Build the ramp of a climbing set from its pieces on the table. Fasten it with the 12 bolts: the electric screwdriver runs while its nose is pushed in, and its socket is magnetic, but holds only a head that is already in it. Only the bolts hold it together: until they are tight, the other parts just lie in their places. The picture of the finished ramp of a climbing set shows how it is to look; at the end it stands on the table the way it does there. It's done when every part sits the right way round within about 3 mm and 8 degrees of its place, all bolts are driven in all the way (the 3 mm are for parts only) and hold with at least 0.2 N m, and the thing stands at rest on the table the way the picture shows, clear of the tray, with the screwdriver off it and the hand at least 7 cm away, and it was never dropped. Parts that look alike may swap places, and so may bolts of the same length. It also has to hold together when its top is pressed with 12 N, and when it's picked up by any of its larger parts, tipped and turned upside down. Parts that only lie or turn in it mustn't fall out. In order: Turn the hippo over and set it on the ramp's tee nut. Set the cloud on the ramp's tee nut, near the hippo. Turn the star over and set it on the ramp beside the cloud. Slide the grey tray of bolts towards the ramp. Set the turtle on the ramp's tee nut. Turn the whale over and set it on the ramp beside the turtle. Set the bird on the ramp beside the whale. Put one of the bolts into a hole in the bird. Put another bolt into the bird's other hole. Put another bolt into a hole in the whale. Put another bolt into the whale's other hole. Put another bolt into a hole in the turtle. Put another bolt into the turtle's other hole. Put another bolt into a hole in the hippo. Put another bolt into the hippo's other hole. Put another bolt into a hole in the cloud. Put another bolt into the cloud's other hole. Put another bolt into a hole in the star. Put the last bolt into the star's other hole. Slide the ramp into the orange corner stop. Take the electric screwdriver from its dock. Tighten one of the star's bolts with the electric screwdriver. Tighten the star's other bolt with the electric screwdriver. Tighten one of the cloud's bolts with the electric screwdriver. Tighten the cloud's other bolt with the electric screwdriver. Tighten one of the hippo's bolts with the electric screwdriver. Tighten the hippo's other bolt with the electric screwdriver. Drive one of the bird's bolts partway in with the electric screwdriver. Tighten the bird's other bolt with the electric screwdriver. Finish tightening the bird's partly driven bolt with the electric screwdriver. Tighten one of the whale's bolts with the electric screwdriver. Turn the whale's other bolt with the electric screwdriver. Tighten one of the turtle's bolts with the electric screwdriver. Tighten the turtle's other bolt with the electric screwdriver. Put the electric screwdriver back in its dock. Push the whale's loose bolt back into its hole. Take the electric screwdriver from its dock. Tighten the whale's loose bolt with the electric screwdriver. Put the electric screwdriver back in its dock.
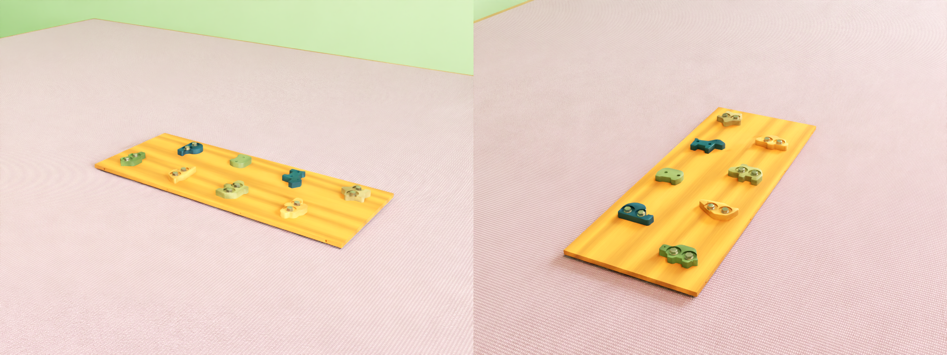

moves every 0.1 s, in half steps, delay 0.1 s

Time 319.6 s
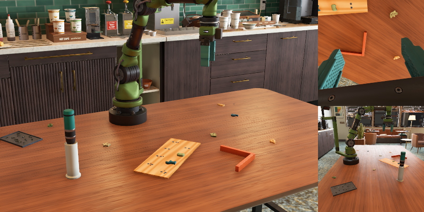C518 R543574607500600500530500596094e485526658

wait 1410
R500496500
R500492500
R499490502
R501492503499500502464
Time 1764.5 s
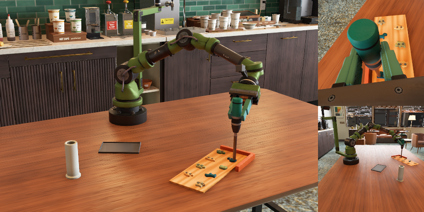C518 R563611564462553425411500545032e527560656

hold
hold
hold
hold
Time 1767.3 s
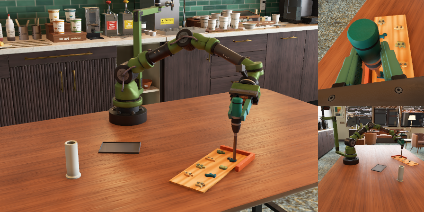C518 R563611564462553425411500545032e527560656

hold
hold
hold
hold
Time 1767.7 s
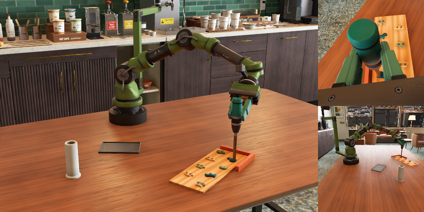C518 R563611564462553425411500545032e527560656

hold
hold
hold
hold
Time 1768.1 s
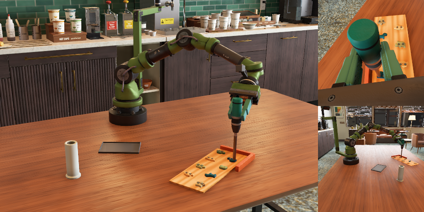C518 R563611564462553425411500545032e527560656

hold
hold
hold
hold
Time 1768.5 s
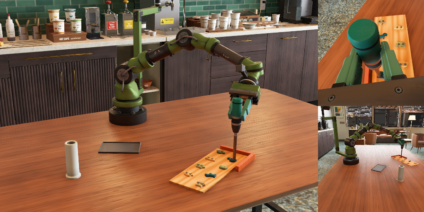C518 R563611564462553425411500545032e527560656

hold
hold
hold
hold
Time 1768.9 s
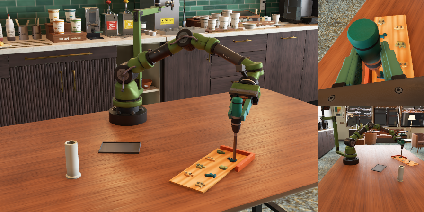C518 R563611564462553425411500545032e527560656

hold
hold
hold
hold
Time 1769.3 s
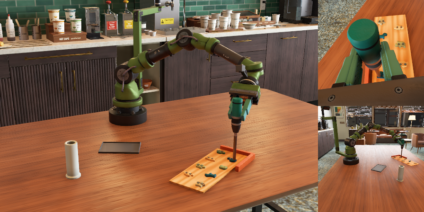C518 R563611564462553425411500545032e527560656

hold
hold
hold
hold
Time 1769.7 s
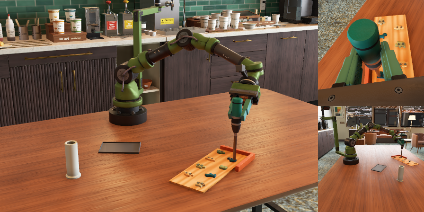C518 R563611564462553425411500545032e527560656

hold
hold
hold
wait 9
R500504500
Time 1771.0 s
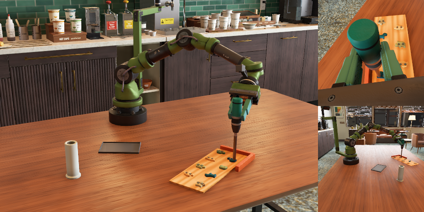C518 R563611564462553425411500545032e527560656

R500506500
R499508502
R499508502
R500508500
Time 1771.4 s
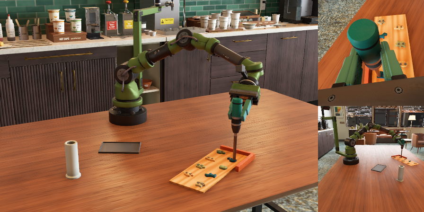C518 R563612564462553424411500545032e527560656

hold
hold
R498508499
hold
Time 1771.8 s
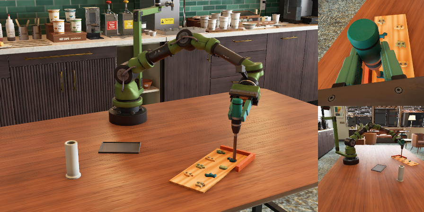C518 R563612564462553425411500545032e527560656

R497508501
R499508502
hold
R498510499
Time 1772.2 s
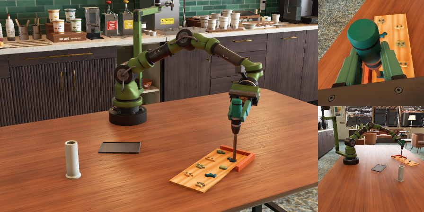C518 R563612564462553425411500545032e527560656

hold
hold
R499508502
hold
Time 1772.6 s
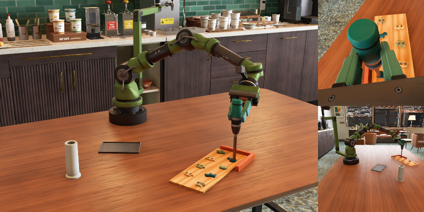C518 R563612564462554425411500545032e527560656

hold
R497510501
hold
hold
